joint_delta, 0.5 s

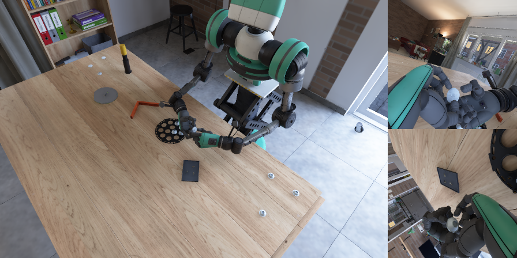R joints 16 12 -19 99 77 -61 89, 480 51 882, -1 95 30, 42 28 -86, 20, tips 17 22 106, 17 72 107, 6 43 74, -10 40 65, -21 39 59. L joints 5 13 -5 101 100 -49 -22, 480 42 876, 0 -97 -26, -91 11 -41, 14, tips 17 -27 106, 18 -67 107, 6 -44 65, -10 -42 58, -22 -41 53. Torso joints 231. Base. Camera 1018 608 1774, -45 -48 -75, -73 68 1

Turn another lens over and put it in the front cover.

R501499499499499501500496t500503499i500496499m500500498r500500498l501500498 L500500500500500500500486t500496499i501504499m500500500r500501500l500500500 B500500500
